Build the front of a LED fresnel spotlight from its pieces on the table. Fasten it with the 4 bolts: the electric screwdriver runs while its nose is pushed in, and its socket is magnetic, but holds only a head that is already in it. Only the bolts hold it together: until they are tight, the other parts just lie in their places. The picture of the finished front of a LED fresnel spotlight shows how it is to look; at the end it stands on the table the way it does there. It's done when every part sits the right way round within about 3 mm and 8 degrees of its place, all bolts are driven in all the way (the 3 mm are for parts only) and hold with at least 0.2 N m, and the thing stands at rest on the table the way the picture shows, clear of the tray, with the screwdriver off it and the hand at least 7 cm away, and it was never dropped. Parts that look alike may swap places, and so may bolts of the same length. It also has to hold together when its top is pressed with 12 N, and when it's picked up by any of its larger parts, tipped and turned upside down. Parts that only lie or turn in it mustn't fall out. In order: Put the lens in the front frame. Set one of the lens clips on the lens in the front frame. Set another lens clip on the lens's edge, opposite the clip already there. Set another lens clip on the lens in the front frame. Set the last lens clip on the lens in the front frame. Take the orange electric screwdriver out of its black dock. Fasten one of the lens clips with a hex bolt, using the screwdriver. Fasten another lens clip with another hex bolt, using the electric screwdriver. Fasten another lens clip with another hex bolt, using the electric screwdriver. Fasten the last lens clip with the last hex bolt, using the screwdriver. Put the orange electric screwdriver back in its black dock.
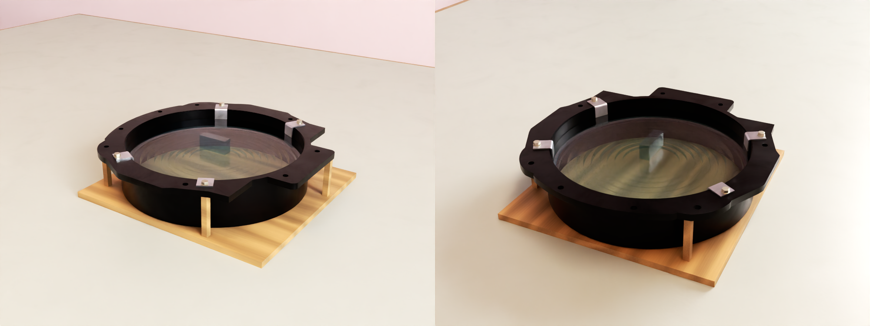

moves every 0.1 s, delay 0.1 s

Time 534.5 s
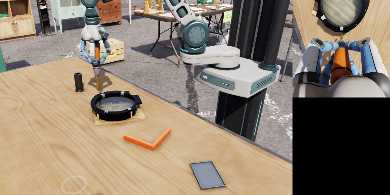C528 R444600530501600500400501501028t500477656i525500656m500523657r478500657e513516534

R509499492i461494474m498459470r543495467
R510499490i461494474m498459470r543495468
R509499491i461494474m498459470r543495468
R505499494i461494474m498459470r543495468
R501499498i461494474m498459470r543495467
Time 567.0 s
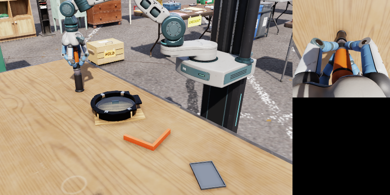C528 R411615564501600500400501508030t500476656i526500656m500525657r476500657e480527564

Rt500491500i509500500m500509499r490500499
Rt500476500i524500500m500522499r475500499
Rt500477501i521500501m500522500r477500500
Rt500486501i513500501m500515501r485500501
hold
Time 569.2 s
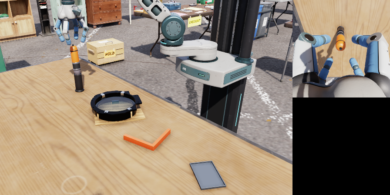C528 R411584563500600500400500509080t500451657i549500657m500549657r451500658e483523565

hold
hold
hold
hold
hold
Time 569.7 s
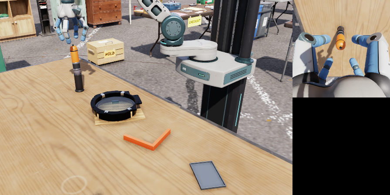C528 R411583563500600500400500508080t500451657i549500657m500549657r451500658e483523565

hold
hold
hold
hold
hold
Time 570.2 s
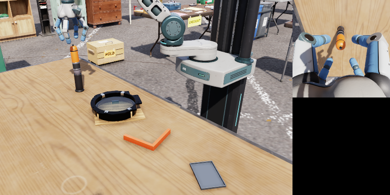C528 R411583563500600500400500508080t500451657i549500657m500549657r451500658e483523565

done
